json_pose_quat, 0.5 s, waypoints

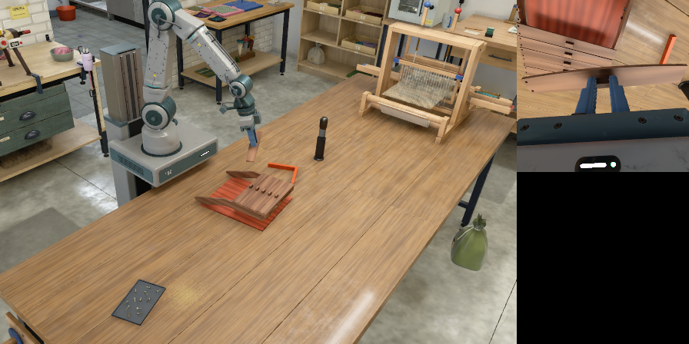R 415 151 997, 21 13 -97, -51 86 0, 17. Base. Camera 1355 -1029 1863, -51 66 -55, 77 63 4
{"arm": {"position": [0.415, 0.151, 0.997], "rotation": [0.119, -0.263, 0.957, 0.035], "gripper": 0.017}, "base": [0.000, 0.000, 0.000]}

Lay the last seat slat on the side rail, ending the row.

{"arm": {"position": [0.423, 0.096, 0.901], "rotation": [0.122, -0.108, 0.987, 0.018], "gripper": 0.000}}
